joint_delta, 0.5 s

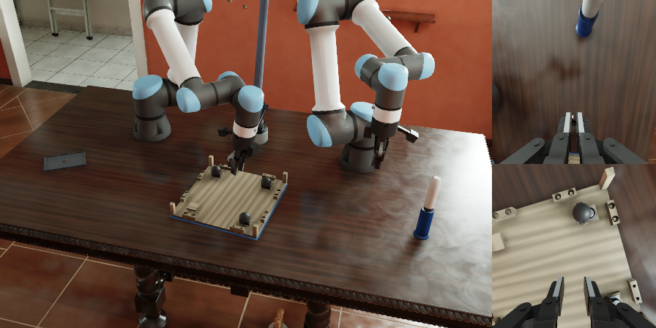R joints 43 19 102 110 94 -23, 366 27 111, -7 -18 -98, -92 40 0, 26. L joints -31 -23 126 102 90 -121, 398 468 230, -1 0 -100, 100 0 -1, 6. Camera 1724 401 1075, -80 -20 -56, -25 97 1

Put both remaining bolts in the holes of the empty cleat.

R396433582434529519500 L501500500500501501494
